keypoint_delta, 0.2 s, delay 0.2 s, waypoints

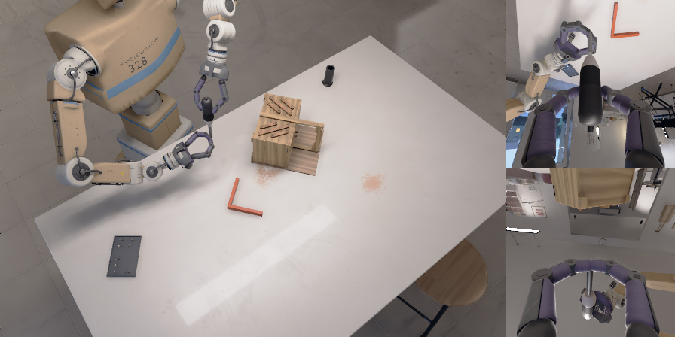R -137 1168 890, 87 -22 44, -46 -1 89, 0, tips 0 -6 129, 0 5 130. L -138 1008 891, -20 79 -58, 95 2 -30, 28, tips 0 22 145, 0 -23 146. Base. Camera 2135, 0 84 55, 100 0 0

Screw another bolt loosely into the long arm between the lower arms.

R500500500499500499499500499t500503497i500497500 L498501499487500505514501496t500472488i500541478 B500499500
